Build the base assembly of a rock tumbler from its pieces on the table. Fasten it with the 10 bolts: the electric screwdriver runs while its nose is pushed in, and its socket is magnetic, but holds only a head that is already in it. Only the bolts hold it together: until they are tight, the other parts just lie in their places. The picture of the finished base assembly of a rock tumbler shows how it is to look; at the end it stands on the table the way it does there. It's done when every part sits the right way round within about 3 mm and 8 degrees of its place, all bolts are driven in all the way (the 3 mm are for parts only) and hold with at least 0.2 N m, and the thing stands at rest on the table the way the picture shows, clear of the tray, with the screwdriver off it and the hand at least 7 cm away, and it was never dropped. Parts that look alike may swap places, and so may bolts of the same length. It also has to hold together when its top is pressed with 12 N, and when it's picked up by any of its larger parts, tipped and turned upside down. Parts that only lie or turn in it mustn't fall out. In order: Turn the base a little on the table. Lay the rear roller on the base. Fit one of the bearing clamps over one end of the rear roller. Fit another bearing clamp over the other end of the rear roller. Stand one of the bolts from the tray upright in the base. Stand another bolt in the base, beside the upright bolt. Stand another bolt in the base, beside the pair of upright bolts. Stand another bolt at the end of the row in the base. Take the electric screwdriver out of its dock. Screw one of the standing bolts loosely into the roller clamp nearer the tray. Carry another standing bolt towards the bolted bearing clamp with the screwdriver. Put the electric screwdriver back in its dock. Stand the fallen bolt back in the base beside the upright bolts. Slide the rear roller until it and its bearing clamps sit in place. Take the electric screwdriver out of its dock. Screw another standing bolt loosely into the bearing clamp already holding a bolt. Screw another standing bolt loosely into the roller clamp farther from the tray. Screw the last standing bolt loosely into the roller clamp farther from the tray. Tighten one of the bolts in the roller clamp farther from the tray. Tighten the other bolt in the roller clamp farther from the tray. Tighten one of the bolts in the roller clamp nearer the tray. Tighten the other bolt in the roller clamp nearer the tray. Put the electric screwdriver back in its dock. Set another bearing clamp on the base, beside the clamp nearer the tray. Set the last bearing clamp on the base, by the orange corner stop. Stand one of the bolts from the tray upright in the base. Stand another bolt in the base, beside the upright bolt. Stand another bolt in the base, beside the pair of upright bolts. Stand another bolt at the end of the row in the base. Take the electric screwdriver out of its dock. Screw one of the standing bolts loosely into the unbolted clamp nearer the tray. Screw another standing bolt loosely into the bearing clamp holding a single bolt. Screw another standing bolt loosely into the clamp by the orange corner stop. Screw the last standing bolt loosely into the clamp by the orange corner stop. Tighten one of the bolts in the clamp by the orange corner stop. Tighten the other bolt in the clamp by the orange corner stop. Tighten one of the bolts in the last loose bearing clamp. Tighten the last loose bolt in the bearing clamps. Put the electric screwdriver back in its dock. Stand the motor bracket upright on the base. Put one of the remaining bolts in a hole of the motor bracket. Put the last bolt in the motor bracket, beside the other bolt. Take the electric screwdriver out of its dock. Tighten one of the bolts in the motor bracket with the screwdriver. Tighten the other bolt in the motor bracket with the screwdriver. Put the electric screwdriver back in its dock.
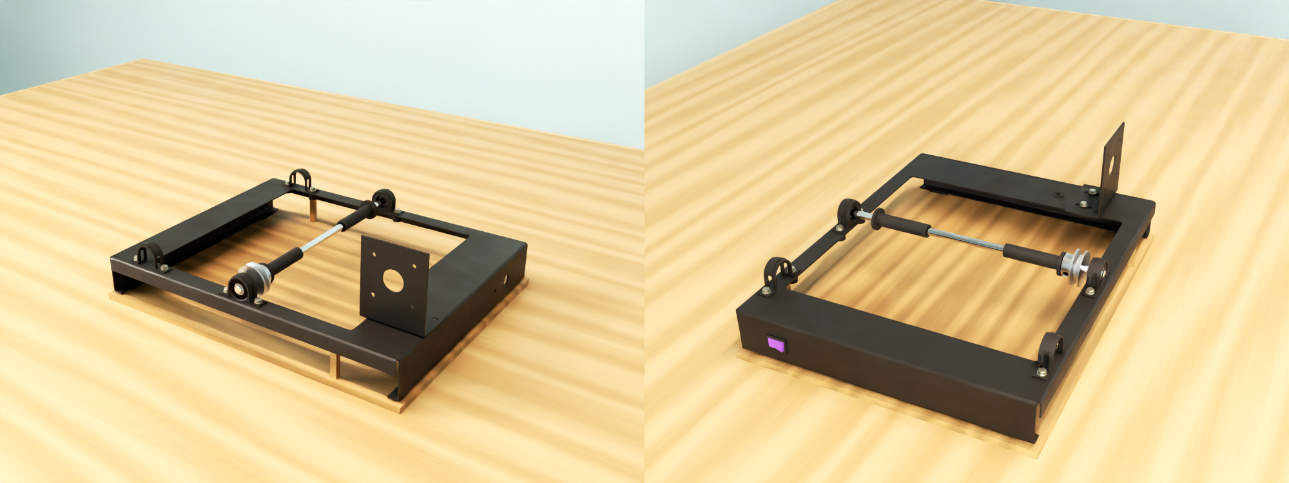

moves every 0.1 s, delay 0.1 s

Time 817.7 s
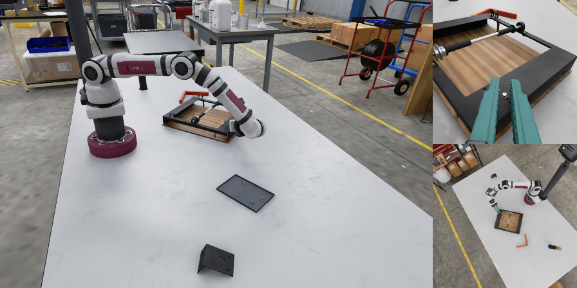C532 R512629502473536589596500529013

R502489481494499495505
R504492472491499492500
R505496464488499491500
R506498459487498490497
R506500455486497489500
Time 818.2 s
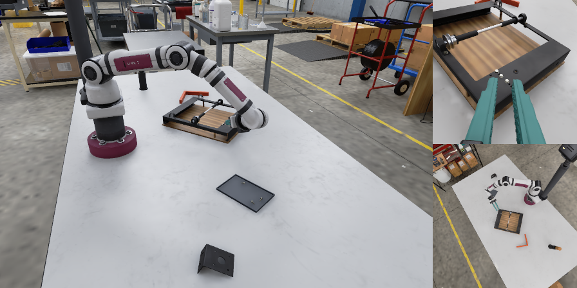C532 R514625491477549584595494530018

R505503454485497490500
R505504453484497490500
R505504451483497490500
R505504451483496491500
R505505451483496492500
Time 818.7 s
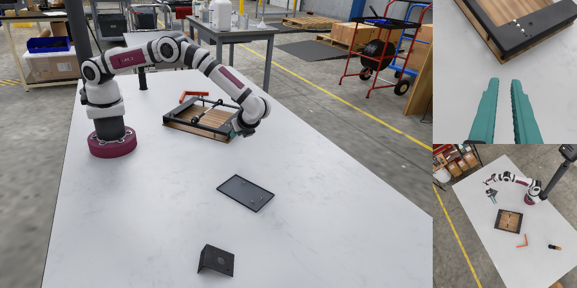C532 R517626466485573566591485538015

R506506452483495492500
R505507452483495493500
R504507452483495493500
R505508450483495494500
R507509449483494494500
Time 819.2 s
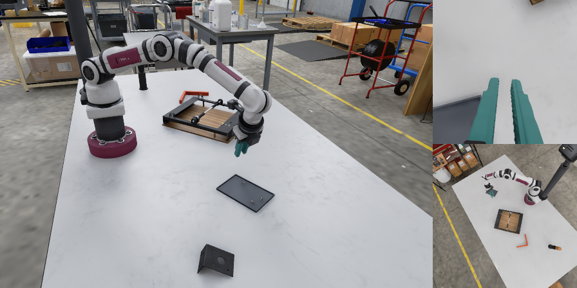C532 R519629441492591541586485550015

R507510449483494495500
R507510451483494495500
R506511455484495496500
R505510459486495497500
R504509466488496498500
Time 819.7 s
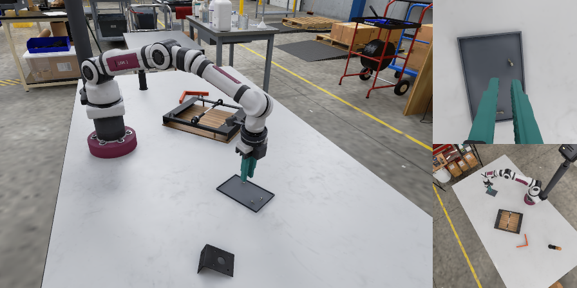C532 R523633415498599513579493561015

R504507473490497498500
R503505484494498499500
hold
hold
hold
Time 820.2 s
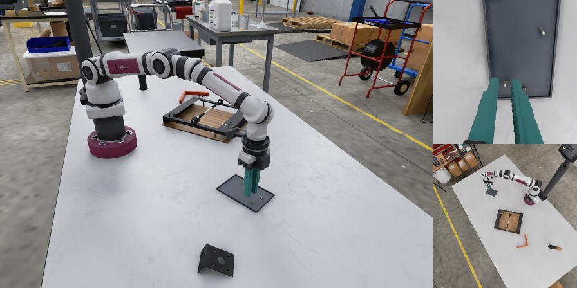C532 R524636404500600500576500565015

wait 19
R500500500500500500497
R500504500500500500507
R500509500
R501511500
R501510500
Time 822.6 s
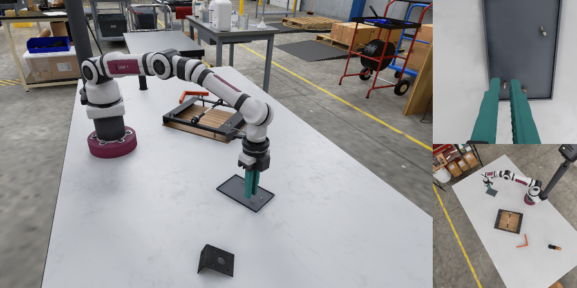C532 R524638404500600500576500565012

R500508500
R500506500
R500505500
R500504500
R500503500
